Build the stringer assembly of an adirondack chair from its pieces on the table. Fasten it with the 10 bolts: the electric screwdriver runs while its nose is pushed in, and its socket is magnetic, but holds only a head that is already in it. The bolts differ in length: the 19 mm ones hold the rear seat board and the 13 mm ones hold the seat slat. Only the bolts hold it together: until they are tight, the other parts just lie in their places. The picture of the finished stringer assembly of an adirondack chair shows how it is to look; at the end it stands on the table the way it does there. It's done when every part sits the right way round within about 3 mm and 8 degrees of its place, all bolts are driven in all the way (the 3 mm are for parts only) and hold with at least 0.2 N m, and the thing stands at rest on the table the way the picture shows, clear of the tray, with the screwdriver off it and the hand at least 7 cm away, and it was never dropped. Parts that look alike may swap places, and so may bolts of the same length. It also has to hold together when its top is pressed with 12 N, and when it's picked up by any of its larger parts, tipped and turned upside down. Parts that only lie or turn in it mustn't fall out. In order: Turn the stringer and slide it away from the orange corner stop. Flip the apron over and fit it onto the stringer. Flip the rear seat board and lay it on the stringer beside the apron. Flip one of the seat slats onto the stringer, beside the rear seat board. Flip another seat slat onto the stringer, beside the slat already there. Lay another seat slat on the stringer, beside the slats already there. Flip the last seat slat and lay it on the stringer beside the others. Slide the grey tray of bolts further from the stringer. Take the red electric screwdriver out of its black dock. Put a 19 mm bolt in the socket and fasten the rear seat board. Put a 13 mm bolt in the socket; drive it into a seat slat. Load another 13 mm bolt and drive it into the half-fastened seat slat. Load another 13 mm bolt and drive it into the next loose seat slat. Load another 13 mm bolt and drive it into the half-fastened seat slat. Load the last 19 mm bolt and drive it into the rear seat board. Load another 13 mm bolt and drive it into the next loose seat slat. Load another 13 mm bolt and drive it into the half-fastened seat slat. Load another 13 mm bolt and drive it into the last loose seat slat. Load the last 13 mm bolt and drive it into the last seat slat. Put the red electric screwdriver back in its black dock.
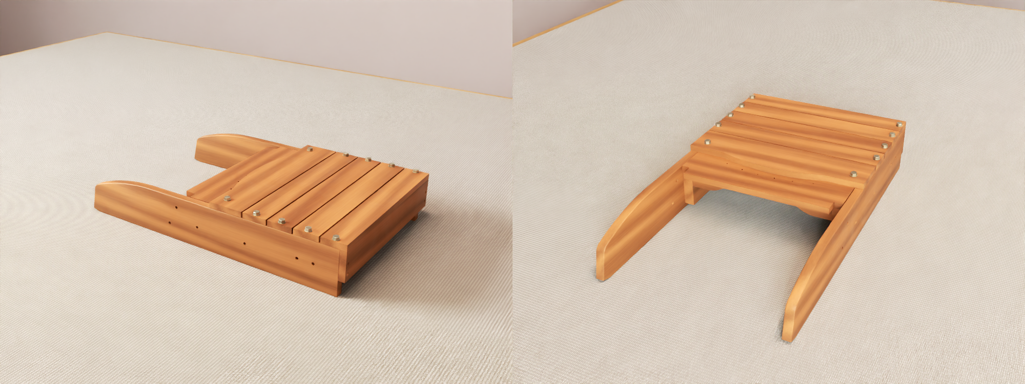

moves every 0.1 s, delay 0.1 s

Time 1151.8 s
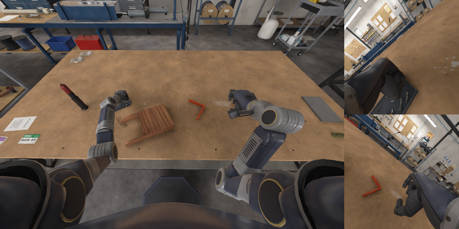C556 R567604334499594535500465594022t517521607i517573608m506544574r490540566l479539560e556631258 L413664398500594534499534406000t521456581i516440628m506457574r490460566l478461559e430620281 E500555

L461501465i501515496
L459501462i502517496
L457501461i502518495
L457501460
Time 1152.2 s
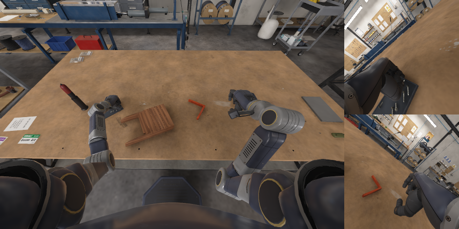C556 R567604334499594535500465594022t517521607i517573608m506544574r490540566l479539560e556631257 L399664385500594534499534406000t521456581i516439628m506457574r490460566l478461559e427624272 E500555

L457501460i501514495
L457502460i502516494
L460501463i502515494
L466501467i502513495
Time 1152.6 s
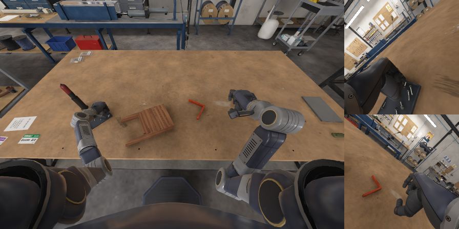C556 R567604334499594535500465594022t517521607i517573608m506544574r490540566l479539560e556631257 L382664370500594535499535406000t521456581i517451625m506457574r490460566l478461559e424626265 E500555

L474501474i502510496
L480501481i502511495
L488498488
L494494493
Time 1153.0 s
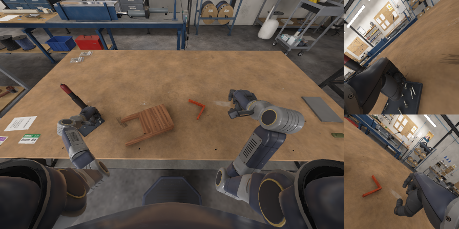C556 R567604334499594535500465594022t517521607i517573608m506544574r490540566l479539560e556631258 L372664361501594534499534406000t521456581i517452624m506457574r490460566l478461559e422626263 E500555

L499489497i502511495
L501483499i502510496
L503482500i500501500
L502482502i499497502
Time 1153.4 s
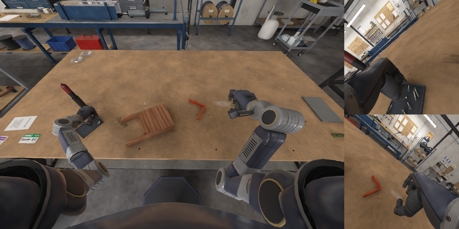C556 R567603334499594535500465594022t517521607i517573608m506544574r490540566l479539560e557631258 L371660360500594534500534406000t521456580i519462621m506457574r490460566l478461559e422626263 E500555

L501486501i499493503
L501489500
L501494499
L500497499
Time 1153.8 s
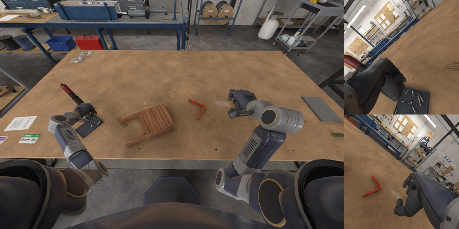C556 R567604334499594535500465594022t517521607i517573608m506544574r490540566l479539560e557631258 L372654360500594534500534406000t521456580i518454624m506457574r490460566l478461559e422625263 E500555

hold
hold
Le507500508
hold
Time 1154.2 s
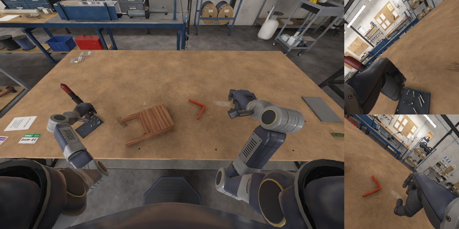C556 R567603334499594535500465594022t517521607i517573608m506544574r490540566l479539560e557631258 L371654360500594534500534406000t521456581i518453624m506457574r490460566l478461559e421625264 E500555

hold
hold
hold
L501499499
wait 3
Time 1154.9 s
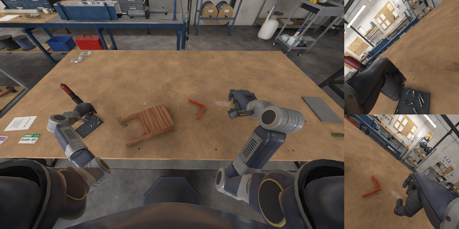C556 R567603334499594535500465594022t517521607i517573608m506544574r490540566l479539560e557631258 L372654360500594534500534406000t521456581i518453624m506457574r490460566l478461559e423625265 E500555

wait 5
L504496498
L509492495
L517486492
L524480490
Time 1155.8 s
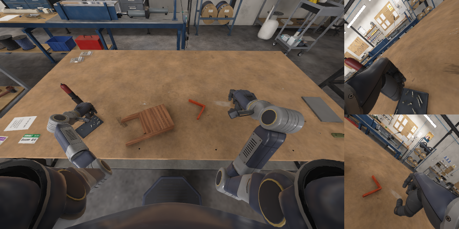C556 R567603334499594535500465594022t517521607i517573608m506544574r490540566l479539560e557631258 L374651359500594534500534406000t521456581i518453624m506457574r490460566l478461559e425626264 E500555

L529476488
L531473486
L533471485
L533471485
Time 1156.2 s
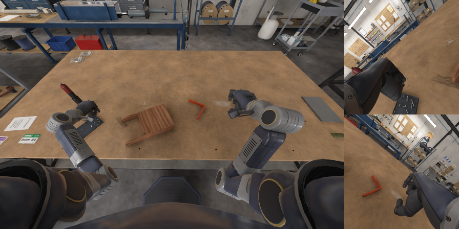C556 R567603334499594535500465594022t517521607i517573608m506544574r490540566l479539560e557631258 L387641354500594534500534406000t521456581i518453624m506457574r490460566l478461559e431629259 E500555

L533471484
L534471484
L534472485
L534472485
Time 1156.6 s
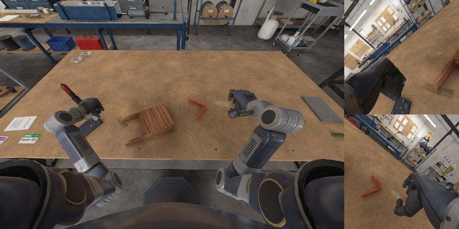C556 R567603334499594535500465594022t517521607i517573608m506544574r490540566l479539560e557631258 L401628347500594534500534406000t521456581i518453624m506457574r490460566l478461559e437631254 E500555

L533472485
L533472485
L533472486
L533472486
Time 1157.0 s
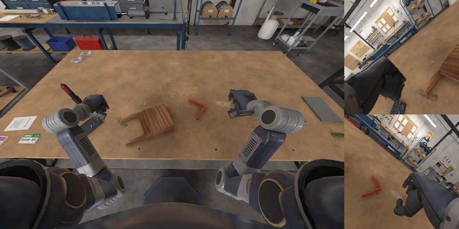C556 R567603334499594535500465594022t517521607i517573608m506544574r490540566l479539560e556631258 L416616341500594534500534406000t521456581i518453624m506457574r490460566l478461559e439632252 E500555

L531474486
L528477488
L521483491
L513489493
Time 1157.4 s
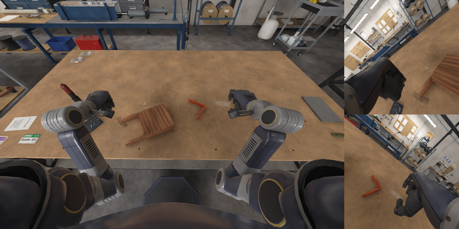C556 R567603334499594535500465594022t517521607i517573608m506544574r490540566l479539560e556631258 L429605336500594534500534406000t521456581i518453624m506457574r490460566l478461559e439632255 E500555

L507494496
hold
hold
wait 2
L500499499
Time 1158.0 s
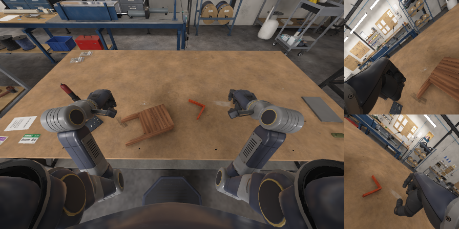C556 R567603334499594535500465594022t517521607i517573608m506544574r490540566l479539560e556631258 L432603335500594534500534406000t521456581i518453624m506457574r490460566l478461559e438631257 E500555

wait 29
B500502500
B500506500
B500513500
B500520500
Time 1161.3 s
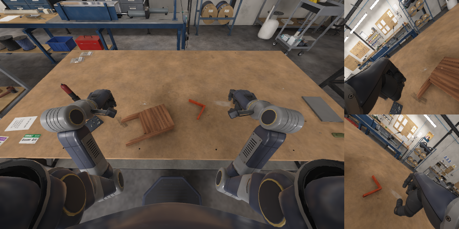C556 R566604334499594535500465594022t517521607i517573608m506544574r490540566l479539560e555631258 L431603335500594534500534406000t521456581i518453624m506457574r490460566l478461559e437631257 E500555

B500527500
B500533500
B500538500
B501543500
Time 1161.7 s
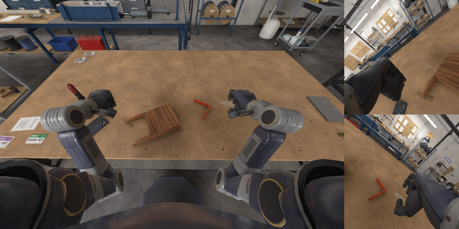C555 R565603335499594535500465594022t517521607i517573608m506544574r490540566l479539560e554630259 L430602336500594534500534406000t521456581i518453624m506457574r490460566l478461559e436630258 E500555

B501549500
B500553500
B500557500
B500561500
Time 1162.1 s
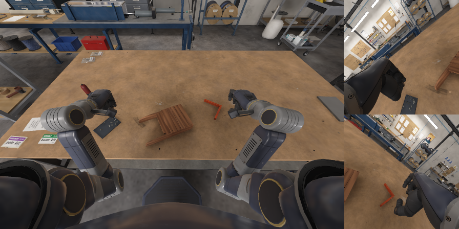C555 R566602336499594535500465594022t517521607i517573608m506544574r490540566l479539560e555630259 L430601337500594534500534406000t521456581i518453624m506457574r490460566l478461559e436629258 E500555

B500565500
B500567500
B501569500
B501571500
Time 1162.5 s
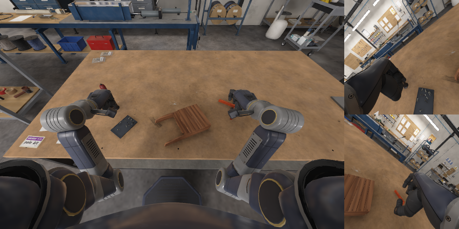C555 R564602334499594535500465594022t517521607i517573608m506544574r490540566l479539560e554630258 L429602335500594534500534406000t521456581i518453624m506457574r490460566l478461559e435630257 E500555

B501572500
B500571500
B500571500
B500570500
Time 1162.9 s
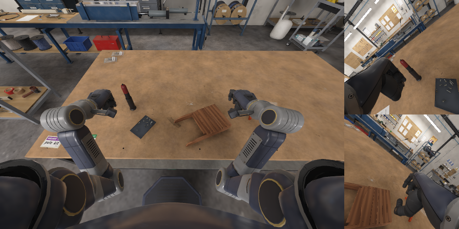C555 R559603340499594535499465594022t517521607i517573608m506544574r490540566l479539560e549630263 L424602340500594534500534406000t521456581i518453624m506457574r490460566l478461559e431630262 E500555

B501569499
B501566500
B500563500
B500560500
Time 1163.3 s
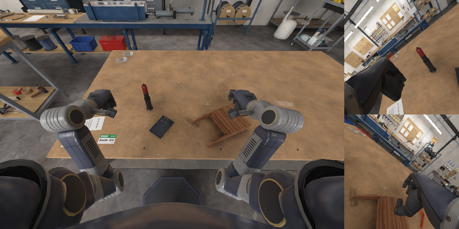C555 R564604337498594535498465594022t517521607i517573608m506544574r490540566l479539560e555632260 L429604335500594534501534406000t521456581i518453624m506457574r490460566l478461559e437632258 E500555

B500556500
B500552500
B500547500
B501542500
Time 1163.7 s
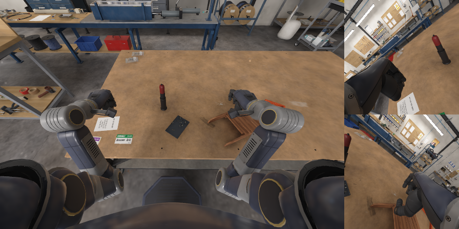C555 R566603335499594535500465594022t517521607i517573608m506544574r490540566l479539560e556631259 L431603337501594534499534406000t521456581i518453624m506457574r490460566l478461559e438630259 E500555

B501536500
B500530500
B500524500
B500518500
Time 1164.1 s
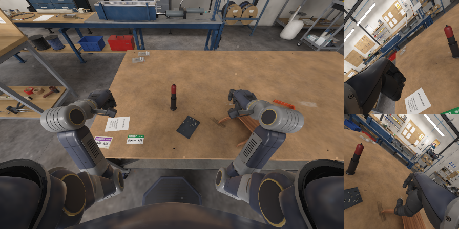C555 R568604335500594535501465594022t517521607i517573608m506544574r490540566l479539560e557631259 L433604338501594534499534406000t521456581i518453624m506457574r490460566l478461559e439631259 E500555

B500511500
B500505500
hold
hold
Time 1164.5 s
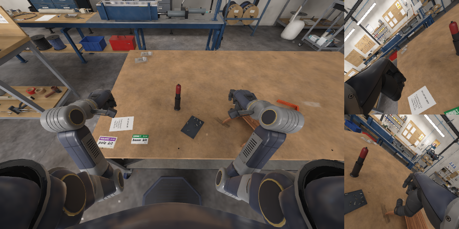C555 R572605337499594535500465594022t517521607i517573608m506544574r490540566l479539560e562633261 L437605338500594534500534406000t521456581i518453624m506457574r490460566l478461559e444633260 E500555

hold
hold
hold
hold
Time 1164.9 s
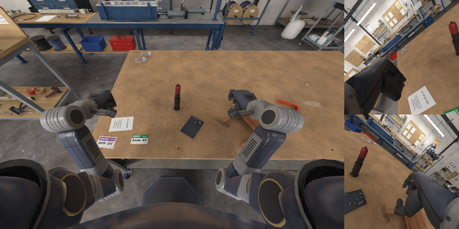C555 R571606337499594535500465594022t517521607i517573608m506544574r490540566l479539560e561633261 L436605338500594534500534406000t521456581i518453624m506457574r490460566l478461559e443633260 E500555

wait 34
Rt500499502i499501503m500500502
Rt501494509i499509511m499501514r500499506l500500502
Rt502482516i501521517m498512534r499504530l501498517
Rt500473515i502528513m498542547r498526550l498513541
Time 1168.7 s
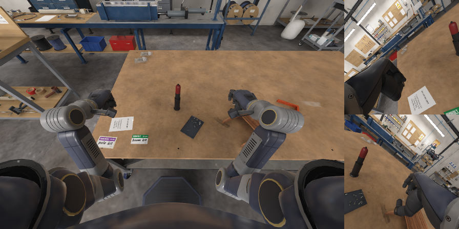C555 R572606337499594535500465594025t517520609i516575612m506543578r490539567l479539560e561633261 L436605338500594534500534406000t521456581i518453624m506457574r490460566l478461559e443633260 E500555

Rt498474508i505522505m499554536r494562547l492545545
Rm500548517r497557527l492561527
Rt498493498i503503499m500527502r500542505l493551503
Rm500512499r502517498l499525494
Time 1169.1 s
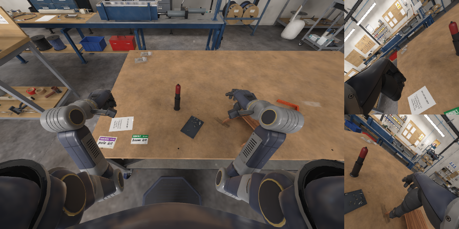C555 R572606337499594535500465594094t516490624i520604625m504594626r486590623l473577610e561633261 L436605338500594534500534406000t521456581i518453624m506457574r490460566l478461559e443633260 E500555

Rl500510495
R499500501500500502500m500502500l501506497
R496501504499499505500
R492502509499497510500
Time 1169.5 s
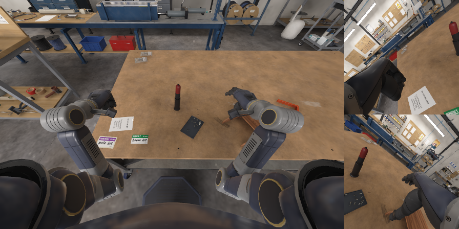C555 R571606337498594535500465594096t515488623i521605624m504606625r488606621l472603603e561633261 L436605338500594534500534406000t521456581i518453624m506457574r490460566l478461559e443633260 E500555

R488504515498496515500
R485506521497495520500
R482508524497495523500
R481509525497494525500
